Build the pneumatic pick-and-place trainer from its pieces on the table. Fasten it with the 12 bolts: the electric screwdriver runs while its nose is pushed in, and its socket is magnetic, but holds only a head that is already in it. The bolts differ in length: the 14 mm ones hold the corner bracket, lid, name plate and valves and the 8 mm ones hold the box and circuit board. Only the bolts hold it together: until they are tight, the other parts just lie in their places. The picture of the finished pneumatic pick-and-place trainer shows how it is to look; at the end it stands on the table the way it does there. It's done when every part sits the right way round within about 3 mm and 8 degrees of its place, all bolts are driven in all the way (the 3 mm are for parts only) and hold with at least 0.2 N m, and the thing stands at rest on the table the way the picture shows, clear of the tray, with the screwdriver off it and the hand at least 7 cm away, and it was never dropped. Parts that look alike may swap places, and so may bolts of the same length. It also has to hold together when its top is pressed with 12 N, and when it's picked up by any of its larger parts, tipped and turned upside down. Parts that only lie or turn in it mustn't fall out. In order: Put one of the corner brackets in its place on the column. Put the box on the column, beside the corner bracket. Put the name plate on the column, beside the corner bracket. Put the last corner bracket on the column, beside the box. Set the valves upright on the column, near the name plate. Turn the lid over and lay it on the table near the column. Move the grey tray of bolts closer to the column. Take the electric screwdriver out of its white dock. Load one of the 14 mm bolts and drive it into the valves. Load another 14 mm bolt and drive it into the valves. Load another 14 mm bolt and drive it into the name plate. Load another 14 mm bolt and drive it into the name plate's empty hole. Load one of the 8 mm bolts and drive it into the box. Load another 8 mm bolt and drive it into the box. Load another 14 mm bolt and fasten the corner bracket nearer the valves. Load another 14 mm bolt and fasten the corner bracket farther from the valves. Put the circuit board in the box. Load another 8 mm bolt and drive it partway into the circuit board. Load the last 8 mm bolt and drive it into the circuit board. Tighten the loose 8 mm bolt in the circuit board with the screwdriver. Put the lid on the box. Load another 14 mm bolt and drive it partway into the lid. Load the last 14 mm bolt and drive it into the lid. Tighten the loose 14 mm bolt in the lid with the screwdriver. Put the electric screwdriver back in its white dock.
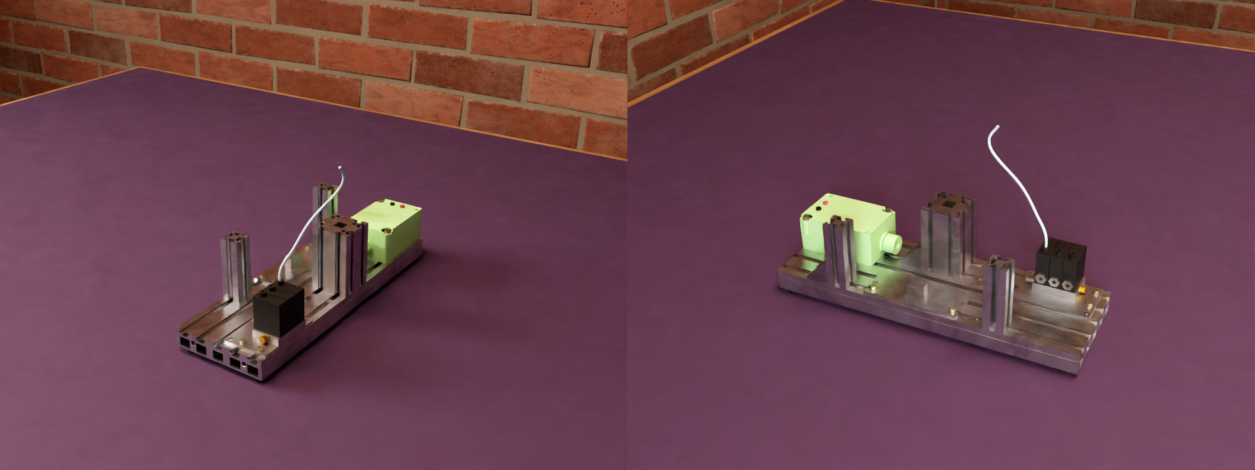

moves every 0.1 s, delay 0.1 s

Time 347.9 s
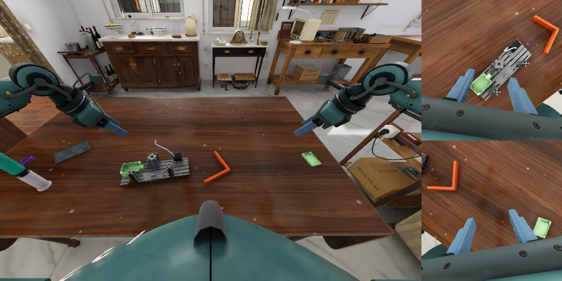C546 R578579341470591530570500572060e630542259 L422579340531590530570499429060e371542258 E500545

B516503500
hold
hold
hold
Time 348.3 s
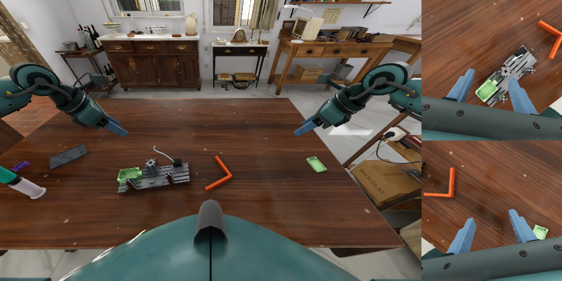C546 R578579341470591530570500572060e630542260 L422579340531590530570499429060e371542259 E500545

hold
hold
hold
hold
